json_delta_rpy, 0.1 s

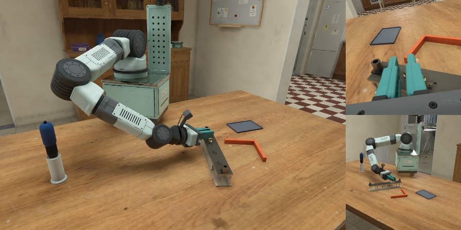R 154 354 74, -68 71 -18, 72 69 2, 14. Camera 911 387 472, -89 -21 -40, -24 97 2

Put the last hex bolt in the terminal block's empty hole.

{"arm": {"grip": 0.23}}
